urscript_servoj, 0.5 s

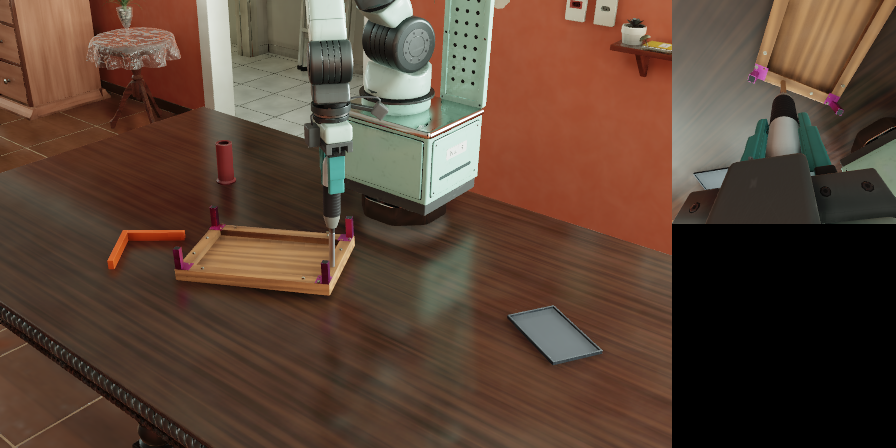R joints 13 29 38 127 -31 34 79, 352 93 211, -1 1 -100, -52 -85 -1, 32. Camera 1365 983 815, -67 -58 -46, -65 76 0
servoj([0.2315, 0.5078, 0.6690, 2.2152, -0.5436, 0.5877, 1.3873])
rq_move(167)

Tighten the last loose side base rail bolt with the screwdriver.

servoj([0.2259, 0.4982, 0.6652, 2.2186, -0.5475, 0.5935, 1.3948])
rq_move(255)
